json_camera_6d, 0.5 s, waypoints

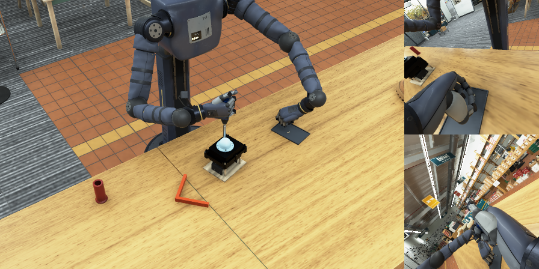R 121 -156 1796, 63 -61 49, 76 33 -56, 0, tips 68 94 79, 21 38 76, 6 30 66, -11 29 65, -28 40 74. L 376 -51 2131, 0 59 81, 100 3 -2, 0, tips 18 -40 106, 19 -54 107, 7 -44 66, -10 -42 59, -21 -41 54. Base. Camera 1415, -1 -74 -67
{"right": {"position": [0.121, -0.156, 1.796], "rotation": [-0.179, -0.723, -0.667, 0.756, 0.333, -0.563], "gripper": 0.000, "thumb": [0.068, 0.094, 0.079], "index": [0.021, 0.038, 0.076], "middle": [0.006, 0.030, 0.066], "ring": [-0.011, 0.029, 0.065], "little": [-0.028, 0.040, 0.074]}, "left": {"position": [0.376, -0.051, 2.131], "rotation": [0.034, -0.809, 0.587, 0.999, 0.029, -0.017], "gripper": 0.000, "thumb": [0.018, -0.040, 0.106], "index": [0.019, -0.054, 0.107], "middle": [0.007, -0.044, 0.066], "ring": [-0.010, -0.042, 0.059], "little": [-0.021, -0.041, 0.054]}, "base": [0.000, 0.000, 0.000]}

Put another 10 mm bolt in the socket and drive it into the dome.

{"right": {"position": [0.121, -0.162, 1.791], "rotation": [-0.176, -0.727, -0.664, 0.756, 0.332, -0.564], "gripper": 0.000, "thumb": [0.064, 0.096, 0.080], "index": [0.021, 0.038, 0.071], "middle": [0.005, 0.031, 0.060], "ring": [-0.011, 0.030, 0.060], "little": [-0.028, 0.041, 0.072]}, "left": {"position": [0.375, -0.063, 2.117], "rotation": [-0.083, -0.798, 0.597, 0.996, -0.057, 0.061], "gripper": 0.000, "thumb": [0.018, -0.042, 0.105], "index": [0.019, -0.051, 0.106], "middle": [0.007, -0.044, 0.066], "ring": [-0.011, -0.042, 0.059], "little": [-0.021, -0.040, 0.054]}, "base": [0.000, 0.000, 0.000]}
